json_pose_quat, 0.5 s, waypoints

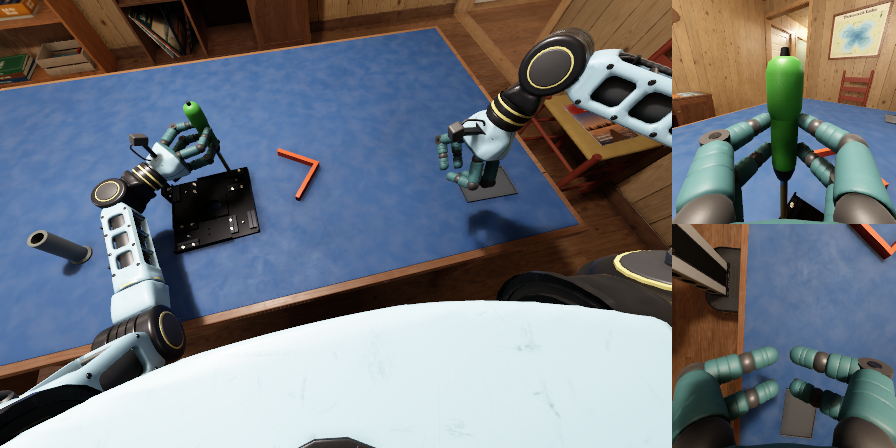R 366 -303 951, -3 26 -97, 99 11 0, 9, tips 19 -13 109, 19 13 109, -19 13 109, -19 -13 109. L 620 180 923, 63 -78 3, -78 -63 0, 22, tips 19 19 130, 19 -19 130, -19 -19 130, -19 19 131. Base. Camera 113 -15 1369, 43 -10 -90, -22 -97 0
{"right": {"position": [0.366, -0.303, 0.951], "rotation": [0.097, -0.663, -0.737, -0.089], "gripper": 0.009, "thumb": [0.019, -0.013, 0.109], "index": [0.019, 0.013, 0.109], "middle": [-0.019, 0.013, 0.109], "ring": [-0.019, -0.013, 0.109]}, "left": {"position": [0.620, 0.180, 0.923], "rotation": [0.310, 0.627, -0.301, 0.648], "gripper": 0.022, "thumb": [0.019, 0.019, 0.130], "index": [0.019, -0.019, 0.130], "middle": [-0.019, -0.019, 0.130], "ring": [-0.019, 0.019, 0.131]}, "base": [0.000, 0.000, 0.000]}

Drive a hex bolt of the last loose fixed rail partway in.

{"right": {"rotation": [0.094, -0.664, -0.737, -0.086], "thumb": [0.019, -0.012, 0.109], "index": [0.019, 0.012, 0.109]}, "left": {"position": [0.609, 0.219, 0.942], "rotation": [0.311, 0.628, -0.300, 0.647], "gripper": 0.007, "thumb": [0.019, -0.008, 0.117], "index": [0.019, 0.021, 0.105], "middle": [-0.019, 0.021, 0.105], "ring": [-0.019, -0.023, 0.101]}, "base": [0.000, 0.001, 0.000]}
